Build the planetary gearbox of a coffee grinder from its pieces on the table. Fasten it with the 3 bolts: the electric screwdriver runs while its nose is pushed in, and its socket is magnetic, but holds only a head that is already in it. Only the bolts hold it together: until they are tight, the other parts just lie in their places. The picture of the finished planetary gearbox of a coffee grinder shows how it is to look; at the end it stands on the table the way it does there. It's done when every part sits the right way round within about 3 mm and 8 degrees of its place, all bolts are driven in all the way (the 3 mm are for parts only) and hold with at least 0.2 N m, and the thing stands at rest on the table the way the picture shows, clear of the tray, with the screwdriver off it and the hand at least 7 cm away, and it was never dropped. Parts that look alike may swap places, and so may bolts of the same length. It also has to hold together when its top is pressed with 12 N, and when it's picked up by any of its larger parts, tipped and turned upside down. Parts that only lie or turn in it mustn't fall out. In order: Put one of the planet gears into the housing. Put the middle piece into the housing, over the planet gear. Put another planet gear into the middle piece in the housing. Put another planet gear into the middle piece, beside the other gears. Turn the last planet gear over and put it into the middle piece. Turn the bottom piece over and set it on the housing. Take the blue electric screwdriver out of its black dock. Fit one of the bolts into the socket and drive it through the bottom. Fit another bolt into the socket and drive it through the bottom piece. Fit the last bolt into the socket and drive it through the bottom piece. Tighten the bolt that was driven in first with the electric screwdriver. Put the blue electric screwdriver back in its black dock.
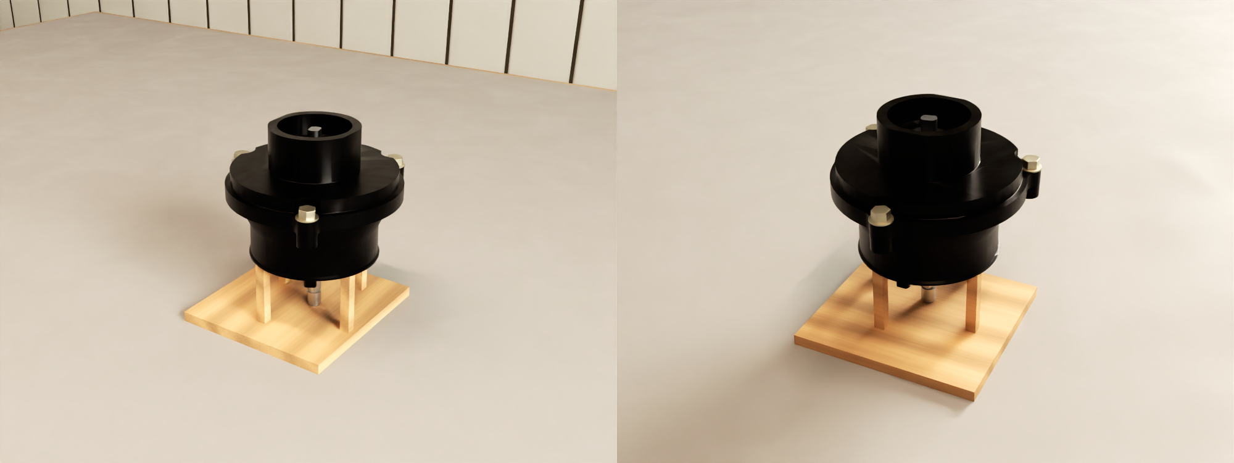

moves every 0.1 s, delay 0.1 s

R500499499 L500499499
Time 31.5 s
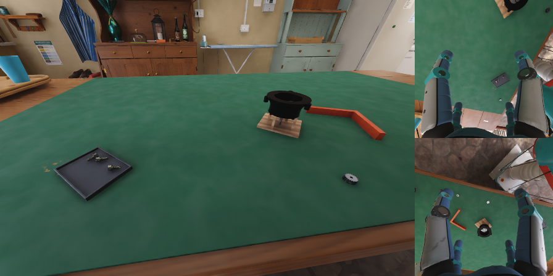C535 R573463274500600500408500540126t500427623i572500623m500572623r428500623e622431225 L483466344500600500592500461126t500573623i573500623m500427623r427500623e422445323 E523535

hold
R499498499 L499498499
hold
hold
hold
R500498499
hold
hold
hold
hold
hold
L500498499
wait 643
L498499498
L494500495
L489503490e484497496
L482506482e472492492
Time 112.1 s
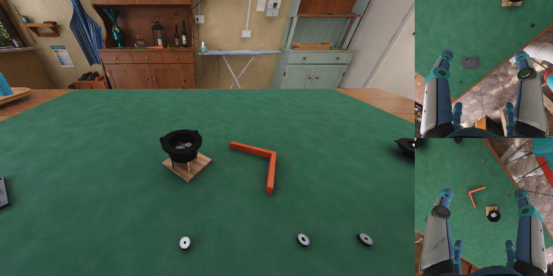C535 R536466301500600500400500494126t500427623i572500623m500572623r428500623e603432283 L413479294500600500600500506126t500573623i573500623m500427623r427500623e363457251 E497535

hold
hold
hold
hold
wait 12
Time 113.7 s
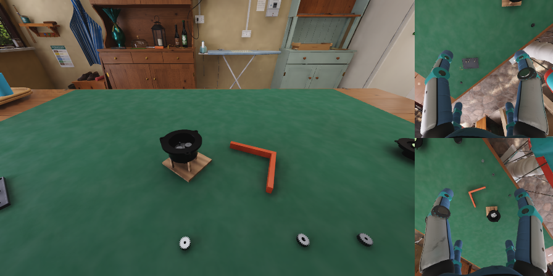C535 R536466301500600500400500494126t500427623i572500623m500572623r428500623e603432283 L413479294500600500600500506126t500573623i573500623m500427623r427500623e363457251 E497535

hold
hold
hold
hold
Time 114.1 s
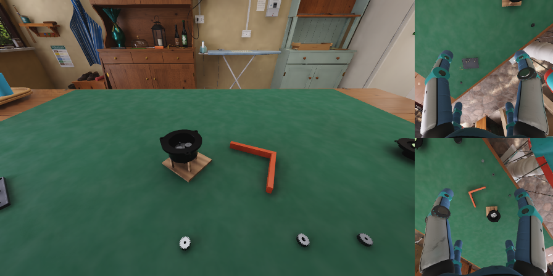C535 R536466301500600500400500494126t500427623i572500623m500572623r428500623e603432283 L413479294500600500600500506126t500573623i573500623m500427623r427500623e363457251 E497535

hold
hold
hold
hold
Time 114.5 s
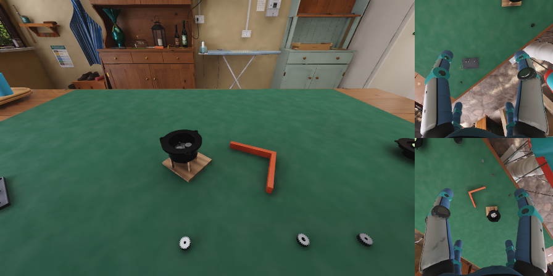C535 R536466301500600500400500494126t500427623i572500623m500572623r428500623e603432283 L413479294500600500600500506126t500573623i573500623m500427623r427500623e363457251 E497535

hold
hold
hold
hold
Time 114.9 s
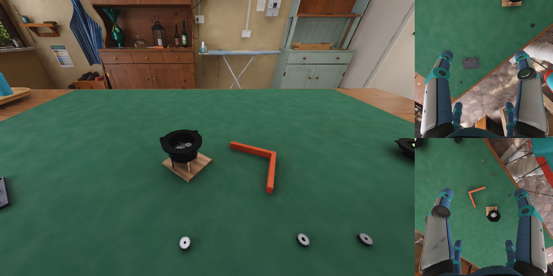C535 R536466301500600500400500494126t500427623i572500623m500572623r428500623e603432283 L413479294500600500600500506126t500573623i573500623m500427623r427500623e363457251 E497535

hold
hold
hold
hold
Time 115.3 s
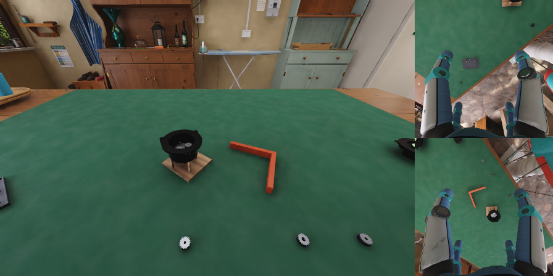C535 R536466301500600500400500494126t500427623i572500623m500572623r428500623e603432283 L413479294500600500600500506126t500573623i573500623m500427623r427500623e363457251 E497535

hold
hold
hold
hold
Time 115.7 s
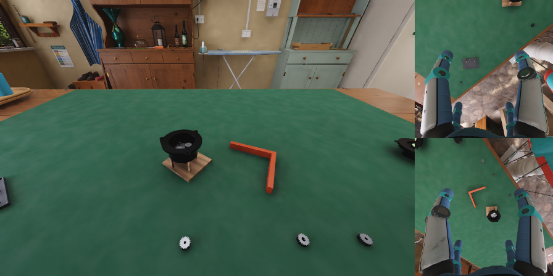C535 R536466301500600500400500494126t500427623i572500623m500572623r428500623e603432283 L413479294500600500600500506126t500573623i573500623m500427623r427500623e363457251 E497535

hold
hold
hold
hold
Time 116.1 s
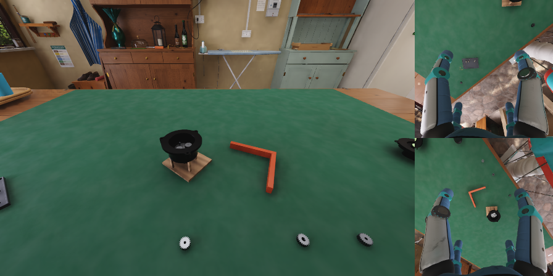C535 R536466301500600500400500494126t500427623i572500623m500572623r428500623e603432283 L413479294500600500600500506126t500573623i573500623m500427623r427500623e363457251 E497535

hold
hold
hold
hold
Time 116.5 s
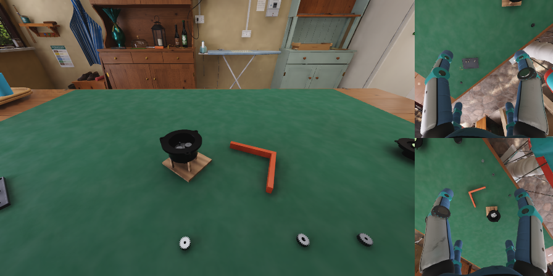C535 R536466301500600500400500494126t500427623i572500623m500572623r428500623e603432283 L413479294500600500600500506126t500573623i573500623m500427623r427500623e363457251 E497535

hold
hold
hold
hold
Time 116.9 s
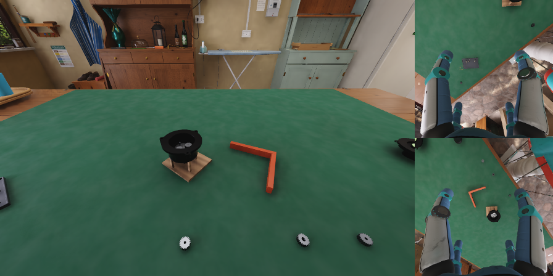C535 R536466301500600500400500494126t500427623i572500623m500572623r428500623e603432283 L413479294500600500600500506126t500573623i573500623m500427623r427500623e363457251 E497535

hold
hold
hold
hold
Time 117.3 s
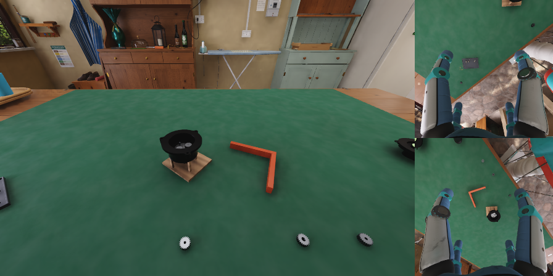C535 R536466301500600500400500494126t500427623i572500623m500572623r428500623e603432283 L413479294500600500600500506126t500573623i573500623m500427623r427500623e363457251 E497535

hold
hold
hold
hold
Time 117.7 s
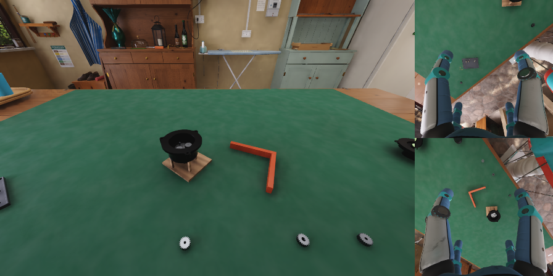C535 R536466301500600500400500494126t500427623i572500623m500572623r428500623e603432283 L413479294500600500600500506126t500573623i573500623m500427623r427500623e363457251 E497535

hold
hold
hold
hold
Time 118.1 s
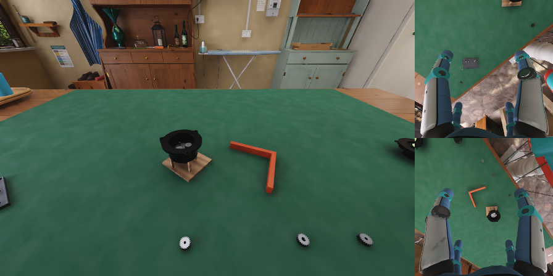C535 R536466301500600500400500494126t500427623i572500623m500572623r428500623e603432283 L413479294500600500600500506126t500573623i573500623m500427623r427500623e363457251 E497535

hold
hold
hold
hold
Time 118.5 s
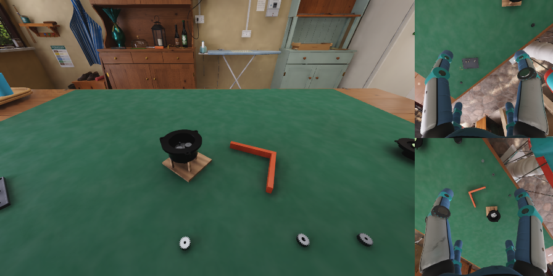C535 R536466301500600500400500494126t500427623i572500623m500572623r428500623e603432283 L413479294500600500600500506126t500573623i573500623m500427623r427500623e363457251 E497535

hold
hold
hold
hold
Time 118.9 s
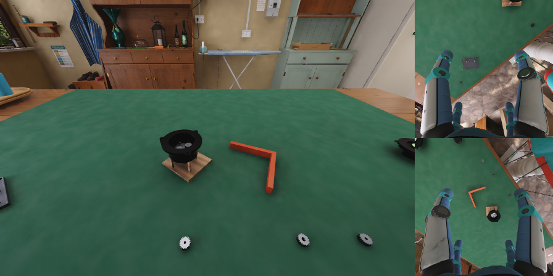C535 R536466301500600500400500494126t500427623i572500623m500572623r428500623e603432283 L413479294500600500600500506126t500573623i573500623m500427623r427500623e363457251 E497535

hold
hold
hold
hold
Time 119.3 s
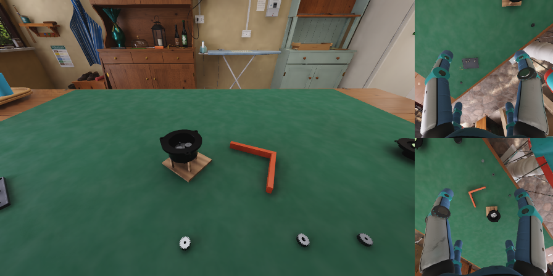C535 R536466301500600500400500494126t500427623i572500623m500572623r428500623e603432283 L413479294500600500600500506126t500573623i573500623m500427623r427500623e363457251 E497535

hold
hold
hold
hold
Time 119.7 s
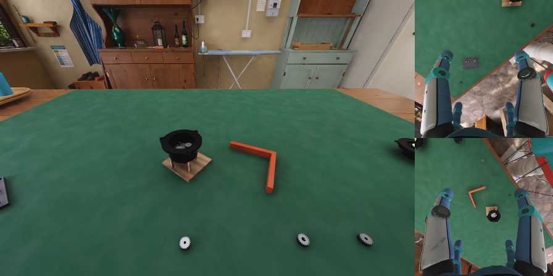C535 R536466301500600500400500494126t500427623i572500623m500572623r428500623e603432283 L413479294500600500600500506126t500573623i573500623m500427623r427500623e363457251 E497535

hold
hold
hold
hold
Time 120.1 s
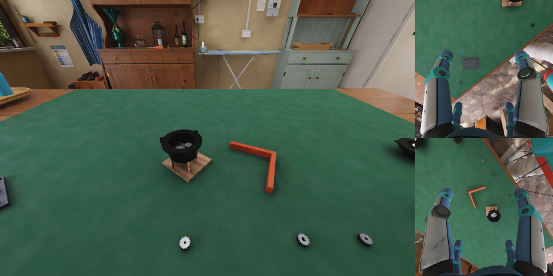C535 R536466301500600500400500494126t500427623i572500623m500572623r428500623e603432283 L413479294500600500600500506126t500573623i573500623m500427623r427500623e363457251 E497535

hold
hold
hold
hold
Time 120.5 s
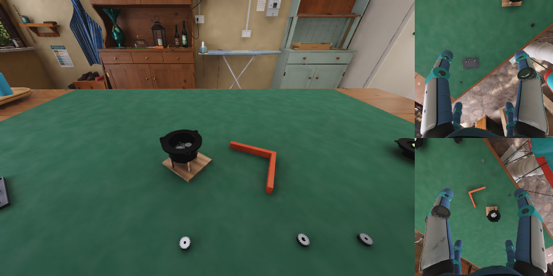C535 R536466301500600500400500494126t500427623i572500623m500572623r428500623e603432283 L413479294500600500600500506126t500573623i573500623m500427623r427500623e363457251 E497535

hold
hold
hold
hold
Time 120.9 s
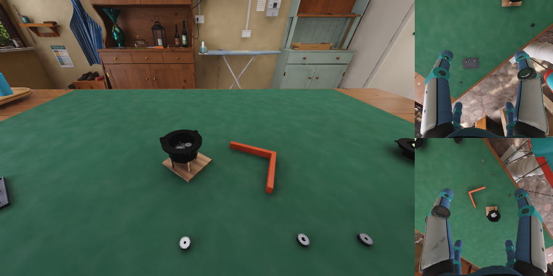C535 R536466301500600500400500494126t500427623i572500623m500572623r428500623e603432283 L413479294500600500600500506126t500573623i573500623m500427623r427500623e363457251 E497535

hold
hold
hold
hold
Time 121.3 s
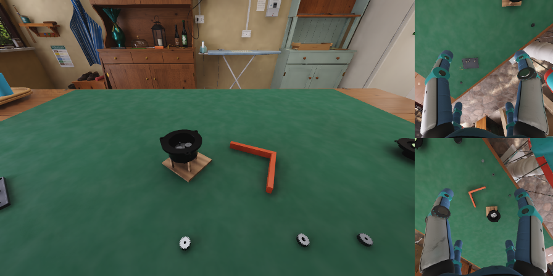C535 R536466301500600500400500494126t500427623i572500623m500572623r428500623e603432283 L413479294500600500600500506126t500573623i573500623m500427623r427500623e363457251 E497535

hold
hold
hold
hold
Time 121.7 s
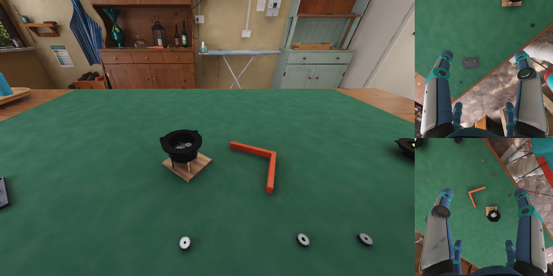C535 R536466301500600500400500494126t500427623i572500623m500572623r428500623e603432283 L413479294500600500600500506126t500573623i573500623m500427623r427500623e363457251 E497535

hold
hold
hold
hold
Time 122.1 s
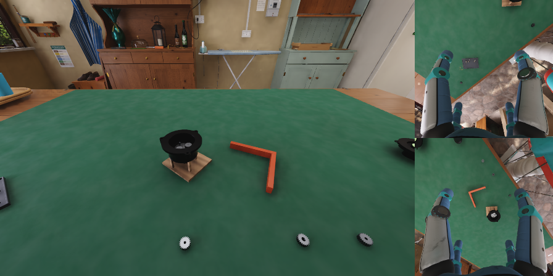C535 R536466301500600500400500494126t500427623i572500623m500572623r428500623e603432283 L413479294500600500600500506126t500573623i573500623m500427623r427500623e363457251 E497535

hold
hold
hold
hold
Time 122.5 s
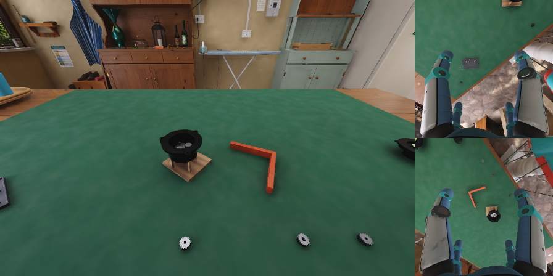C535 R536466301500600500400500494126t500427623i572500623m500572623r428500623e603432283 L413479294500600500600500506126t500573623i573500623m500427623r427500623e363457251 E497535

hold
hold
hold
hold
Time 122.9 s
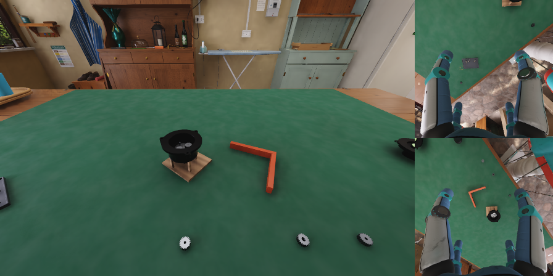C535 R536466301500600500400500494126t500427623i572500623m500572623r428500623e603432283 L413479294500600500600500506126t500573623i573500623m500427623r427500623e363457251 E497535

hold
hold
hold
hold
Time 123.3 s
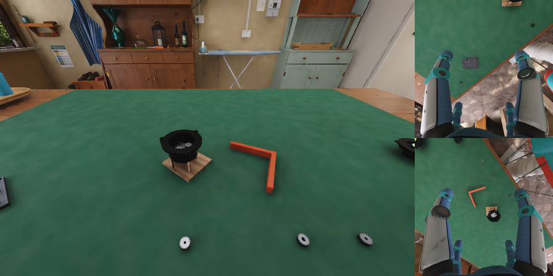C535 R536466301500600500400500494126t500427623i572500623m500572623r428500623e603432283 L413479294500600500600500506126t500573623i573500623m500427623r427500623e363457251 E497535

hold
hold
hold
hold
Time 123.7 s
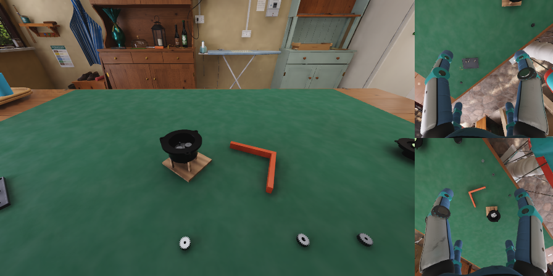C535 R536466301500600500400500494126t500427623i572500623m500572623r428500623e603432283 L413479294500600500600500506126t500573623i573500623m500427623r427500623e363457251 E497535

hold
hold
hold
hold
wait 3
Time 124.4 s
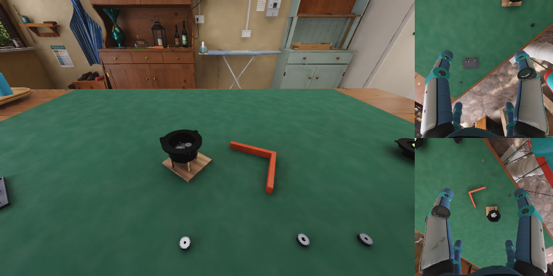C535 R536466301500600500400500494126t500427623i572500623m500572623r428500623e603432283 L413479294500600500600500506126t500573623i573500623m500427623r427500623e363457251 E497535

hold
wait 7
Li501500500r499500500
Li506500497r494500497
Li512500494r488500494
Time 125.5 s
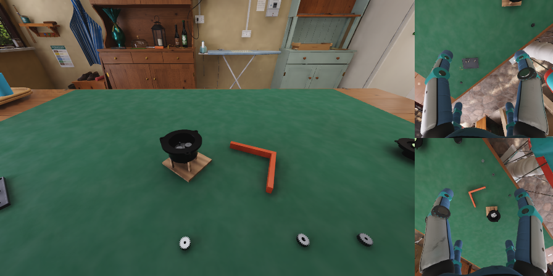C535 R536466301500600500400500494126t500427623i572500623m500572623r428500623e603432283 L413479294500600500600500506126t500573623i574500623m500427623r426500623e363457251 E497535

Li515500492r485500492
Li514500491r486500491
Li510500493r490500493
hold
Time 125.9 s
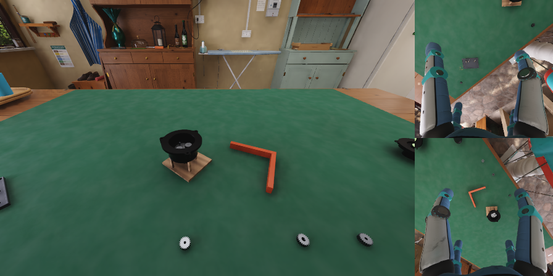C535 R536466301500600500400500494126t500427623i572500623m500572623r428500623e603432283 L413479294500600500600500506126t500573623i589500614m500427623r411500614e363457251 E497535

Li505500496r495500496
Li503500497r497500497
Li503500497r497500497
Li503500497r497500497
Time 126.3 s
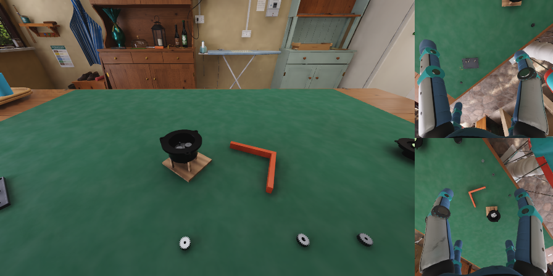C535 R536466301500600500400500494126t500427623i572500623m500572623r428500623e603432283 L413479294500600500600500506126t500573623i593500612m500427623r407500612e363457251 E497535

hold
hold
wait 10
R501499499 L499500499t500499500m500501500
R506502498 L494504498500498500500t500491503i499500501m500514504r501500501e496497491
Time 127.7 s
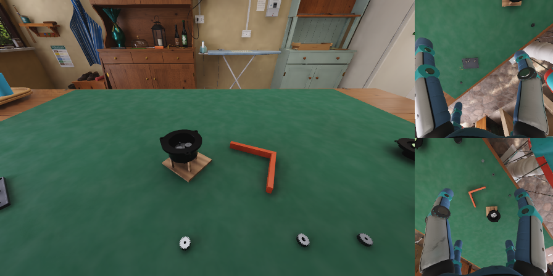C535 R536466301500600500400500494126t500427623i572500623m500572623r428500623e603432283 L413479294500600500600500506126t500573623i596500609m500427623r404500609e363457251 E497535

R513507498e514497490 L487509496500496500500t500480505i496500503m500529506r504500503e492492481
R523512496e523494482 L479517493500493500500t500468503i495500504m500548501r505500504e488490469
R531515493 L471524491500490500500t500469500i495500504m500546496r505500504
R536520492 L466530491500489500500t500473496i495500504m500540489r505500504
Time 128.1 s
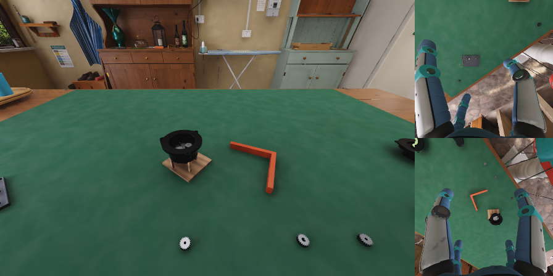C535 R543471300500600500400500494126t500427623i572500623m500572623r428500623e609432279 L406486292500600500599500514072t500547628i592500612m500462628r408500612e360455243 E497535

R539524494 L465534491500488500500t500480494i496500503m500528486r504500503
R540525494e533513474 L467533492500487500500t500494496i499500500m500506494r501500500
R540524494500499500500 L468531491501487500500t500525499i507500494m500473504r493500494
R540523494 L467531491501488501500t500521501i508500494r492500494
